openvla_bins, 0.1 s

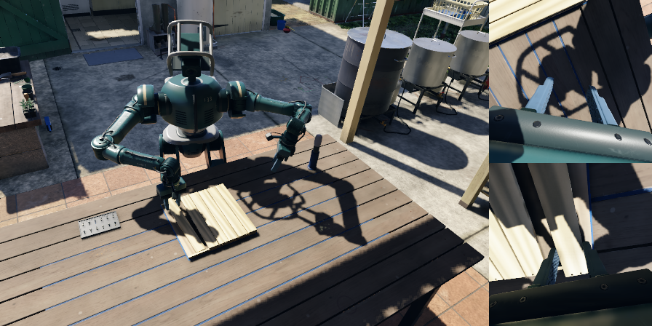R -304 177 1498, -8 77 63, -84 29 -46, 39. L 130 7 1529, -35 72 60, 12 -60 79, 54. Base. Camera 1104, 6 -79 -61

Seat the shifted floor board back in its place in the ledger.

128 124 125 128 128 128 66 128 128 128 128 128 128 126 128 128 128
